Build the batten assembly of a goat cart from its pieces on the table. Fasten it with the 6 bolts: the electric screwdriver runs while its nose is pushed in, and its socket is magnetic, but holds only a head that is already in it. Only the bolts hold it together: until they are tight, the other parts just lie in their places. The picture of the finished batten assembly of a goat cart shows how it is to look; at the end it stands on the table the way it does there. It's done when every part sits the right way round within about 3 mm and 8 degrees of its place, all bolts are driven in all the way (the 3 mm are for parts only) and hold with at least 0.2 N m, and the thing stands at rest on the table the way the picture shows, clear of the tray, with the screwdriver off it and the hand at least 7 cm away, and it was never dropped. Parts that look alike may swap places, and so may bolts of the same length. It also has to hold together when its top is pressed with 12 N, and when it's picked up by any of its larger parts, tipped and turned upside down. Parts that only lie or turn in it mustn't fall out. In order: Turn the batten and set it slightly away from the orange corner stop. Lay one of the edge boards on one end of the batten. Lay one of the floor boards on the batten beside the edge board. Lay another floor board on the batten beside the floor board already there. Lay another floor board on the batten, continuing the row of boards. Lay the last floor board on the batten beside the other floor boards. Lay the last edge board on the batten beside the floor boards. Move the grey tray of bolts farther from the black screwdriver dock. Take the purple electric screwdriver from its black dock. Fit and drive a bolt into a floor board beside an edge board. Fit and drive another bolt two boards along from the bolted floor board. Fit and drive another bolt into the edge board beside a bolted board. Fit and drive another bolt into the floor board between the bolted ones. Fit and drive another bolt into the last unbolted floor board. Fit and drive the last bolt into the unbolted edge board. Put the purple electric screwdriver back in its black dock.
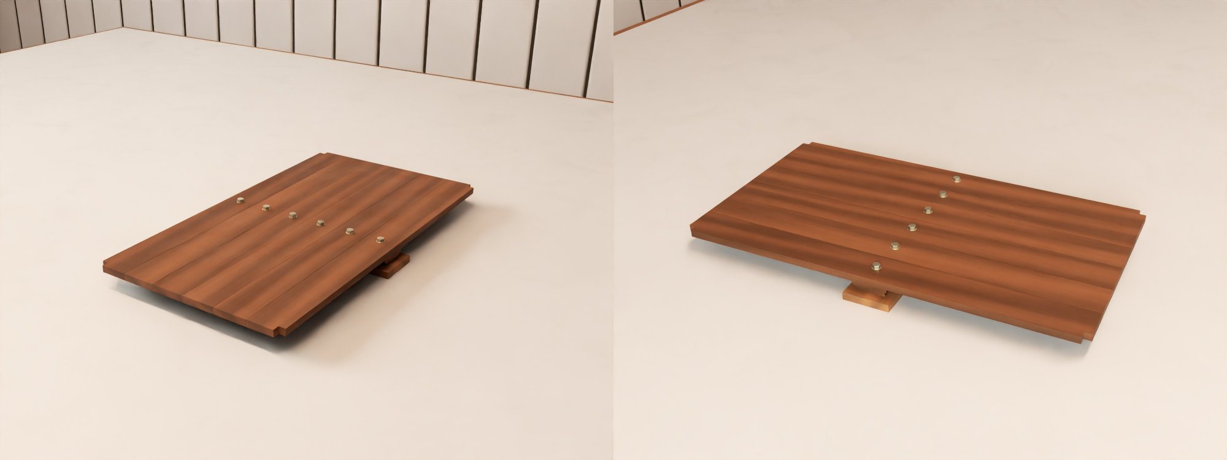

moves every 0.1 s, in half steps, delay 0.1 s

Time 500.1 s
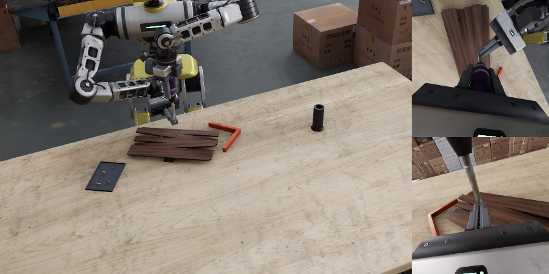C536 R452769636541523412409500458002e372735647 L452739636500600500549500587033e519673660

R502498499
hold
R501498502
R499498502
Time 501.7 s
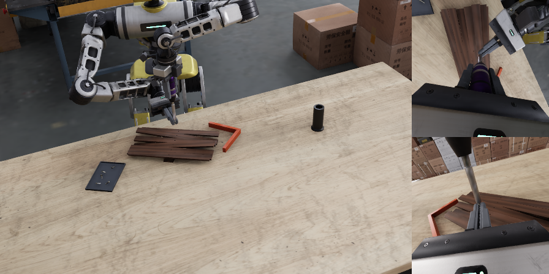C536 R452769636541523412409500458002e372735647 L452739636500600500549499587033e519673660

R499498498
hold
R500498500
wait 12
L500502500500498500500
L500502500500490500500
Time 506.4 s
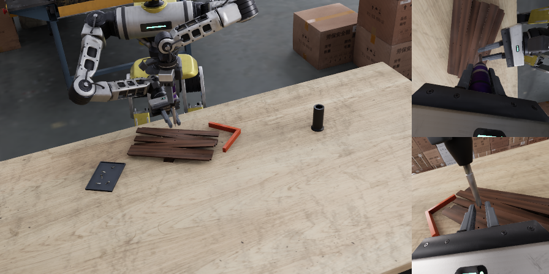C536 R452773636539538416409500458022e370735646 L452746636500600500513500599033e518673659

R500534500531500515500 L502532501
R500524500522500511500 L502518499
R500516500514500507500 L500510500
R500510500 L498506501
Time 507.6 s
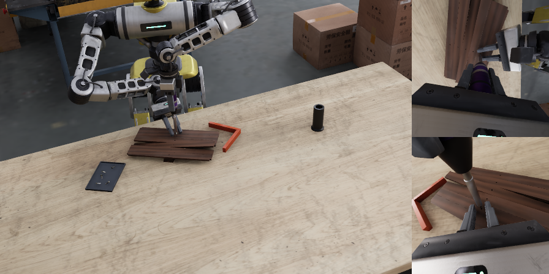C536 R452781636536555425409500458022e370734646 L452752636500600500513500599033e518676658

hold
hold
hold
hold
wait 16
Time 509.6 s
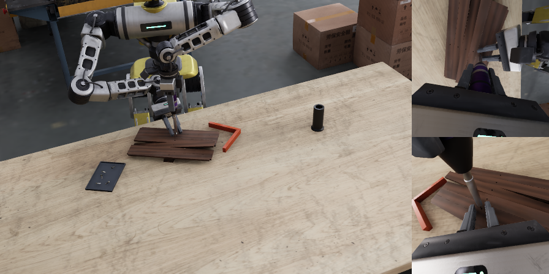C536 R452781636536555425409500458022e370734646 L452752636500600500513500599033e518676658

hold
hold
hold
hold
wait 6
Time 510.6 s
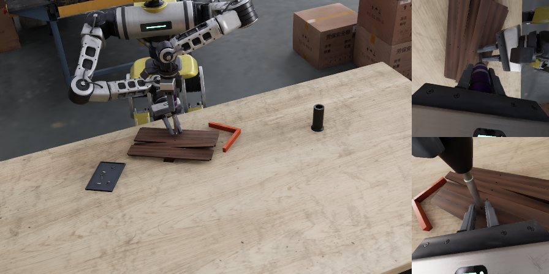C536 R452781636536555425409500458022e370734646 L452752636500600500513500599033e518676658

hold
hold
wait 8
L502502499
L502506499
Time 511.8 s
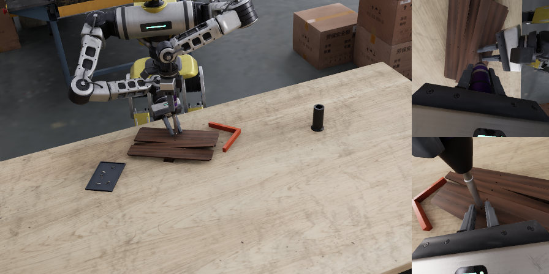C536 R452781636536555425409500458022e370734646 L452752636500600500513500599033e518677658

L500508500
L500506500e496496499
L500506500
L500504500
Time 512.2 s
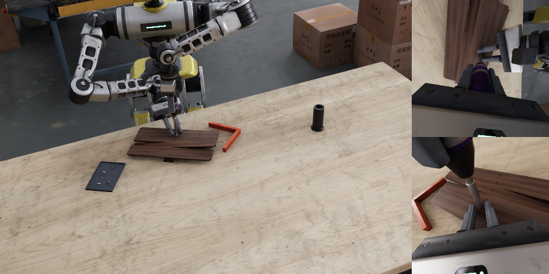C536 R452781636535555425409500458022e370734646 L452754636500600500513500599033e517676657

L500502500
hold
L502498499
L502498501
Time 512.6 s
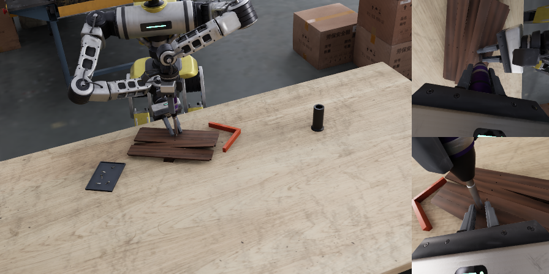C536 R452781636535555425409500458022e370734646 L452754636500600500513500599033e517677657

hold
L501498502
L499498502
L498498501
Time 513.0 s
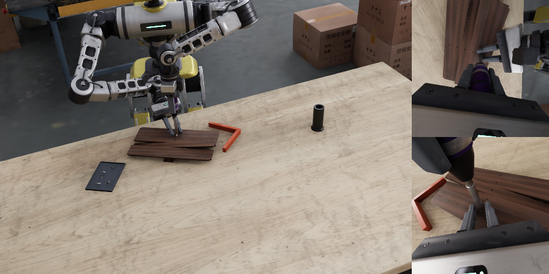C536 R452781636536555425409500458022e370734646 L452754636500600500513500599033e518677657

L498498499
L499498496
L501500498
L503500497
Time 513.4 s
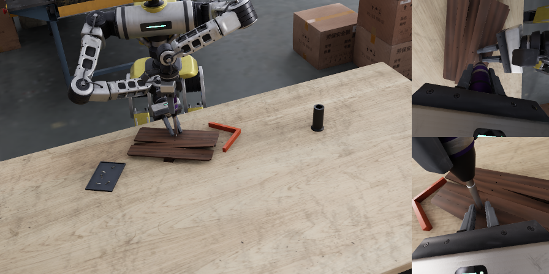C536 R452781636536555425409500458022e370734646 L452754636500600500513500599033e517677657

L504498499
L502498501
L501498504
L501498504
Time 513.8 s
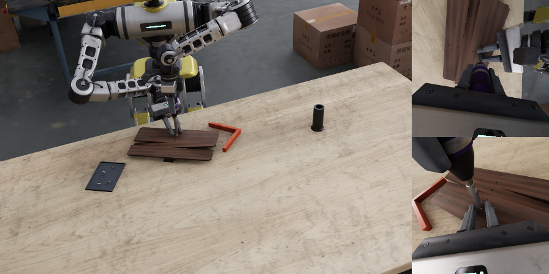C536 R452781636536555425409500458022e370734646 L452754636500600500513500599033e518677657

L499498502
L498500499
hold
L499500498
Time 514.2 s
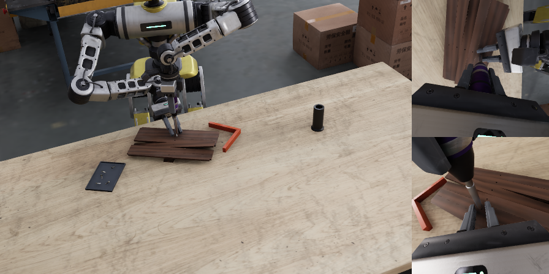C536 R452781636536555425409500458022e370734646 L452754636500600500513500599033e518677657

hold
L500500500
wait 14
L500500500
L500502500
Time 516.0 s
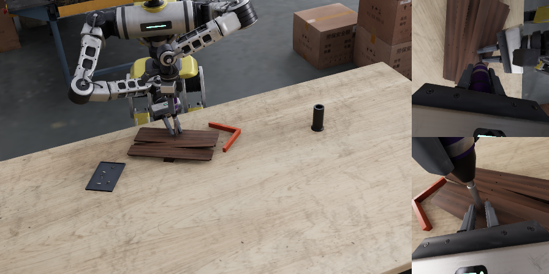C536 R452781636536555425409500458022e370734646 L452755636500600500513500599033e517677657

L502504499
L502506499
L502506499
L500506500
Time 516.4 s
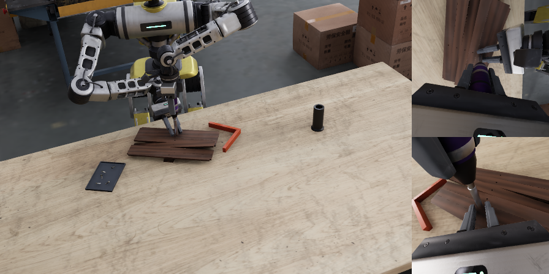C536 R452781636536555425409500458022e370734646 L452756636500600500513500599033e518678657

L500508500
L500510500
L502510499
L502510499
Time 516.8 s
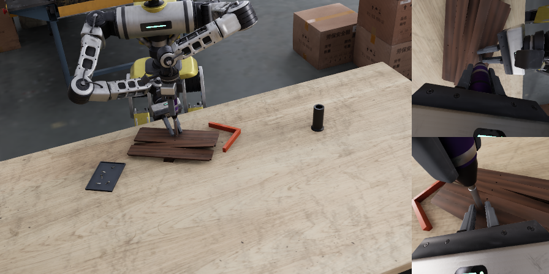C536 R452781636535555425409500458022e370734646 L452757636500600500513500599033e517678657

L500510500
hold
L502508499
hold
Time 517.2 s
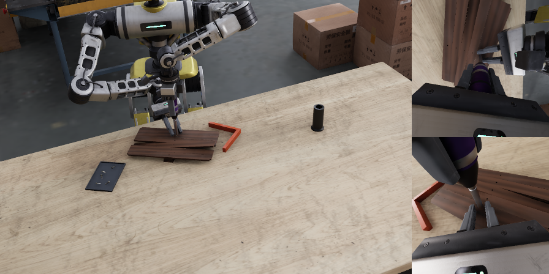C536 R452781636536555425409500458022e370734646 L452757636500600500513500599033e517678656

hold
L502510499
hold
hold
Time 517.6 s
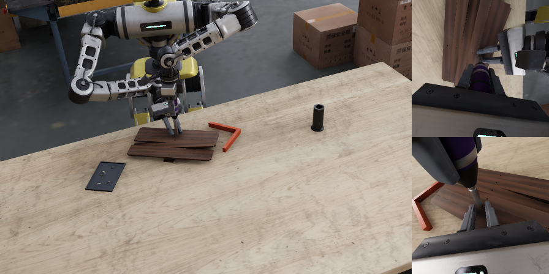C536 R452781636536555425409500458022e370734646 L452757636500600500513500599033e517679657

hold
hold
hold
L502510499
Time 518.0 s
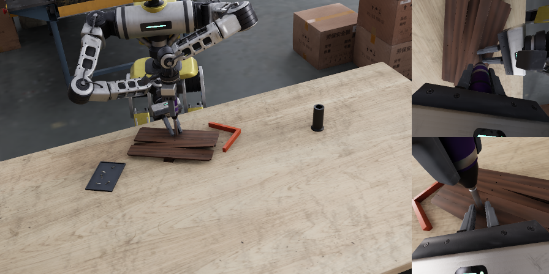C536 R452781636536555425409500458022e370734646 L452757636500600500513500599033e517679657

hold
hold
hold
hold
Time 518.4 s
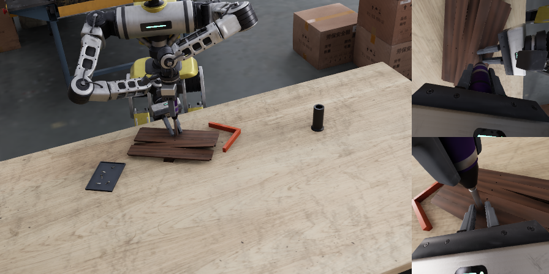C536 R452781636535555425409500458022e370734646 L452757636500600500513500599033e517679656

L500510500
hold
hold
R500506500 L502508499
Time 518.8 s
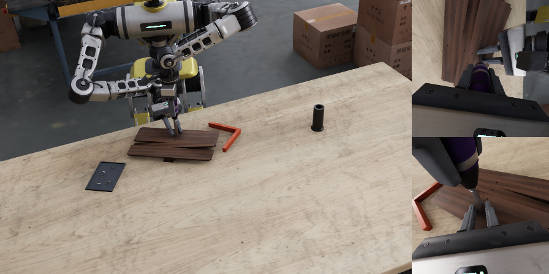C536 R452781636536555425409500458022e370734646 L452758636500600500513500599033e517679656

hold
L502510499
hold
R498506499
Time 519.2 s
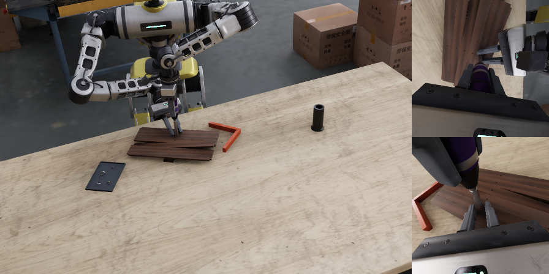C536 R453781636536555425409500458022e370734646 L452758636500600500513500599033e517679656

hold
R498506501
hold
hold
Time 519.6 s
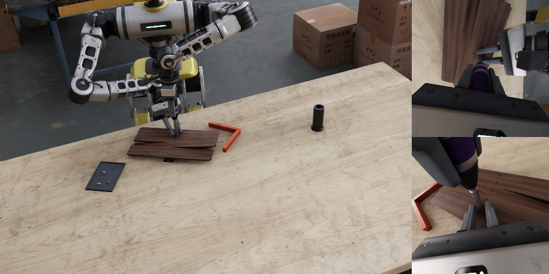C536 R452781636536555424409500458022e370734647 L452758636500600500513500599033e517679656

L502510499
hold
hold
hold
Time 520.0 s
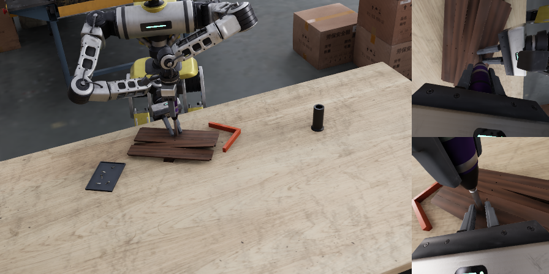C536 R452781636536555424409500458022e370734647 L452758636500600500513500599033e517679656

L502510499
hold
L502510499
hold
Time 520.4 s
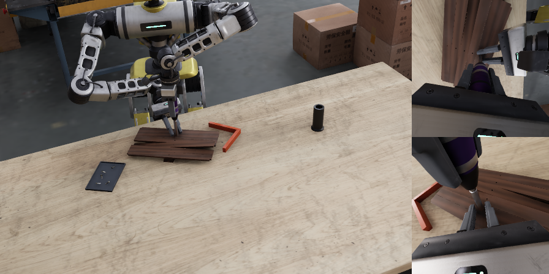C536 R452781636536555424409500458022e370734647 L452758636500600500513500599033e517679656

L502510499
hold
hold
L502510499
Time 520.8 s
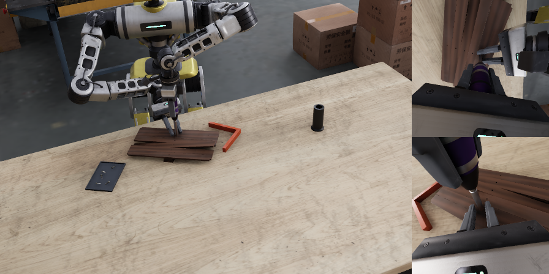C536 R452781636536555424409500458022e370734647 L452758636500600500513500599033e517679656

hold
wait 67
L502506501
L501498502
L501490502
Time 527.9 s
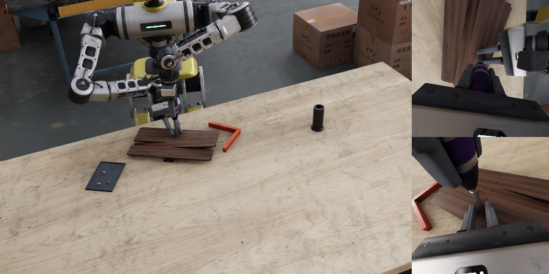C536 R452781636536555425409500458022e370734647 L452757636500600500513500599033e517679656

L502484499
L502464499e503478510
R498504501 L501446498
R497494505 L498436494
